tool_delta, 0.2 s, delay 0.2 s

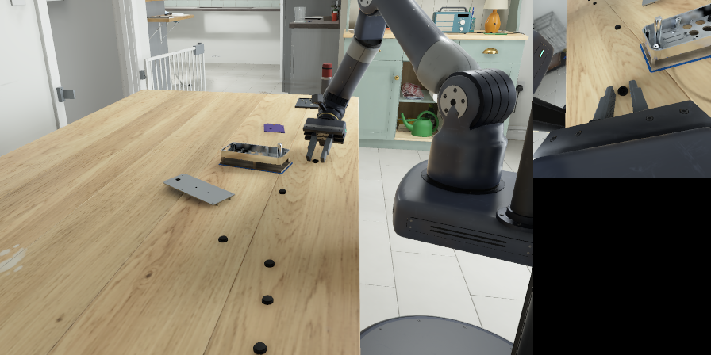R 130 414 1156, -31 50 -81, -93 0 36, 27. Base. Camera 429, 0 38 93, 100 0 0

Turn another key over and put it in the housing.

R503500499500479500501
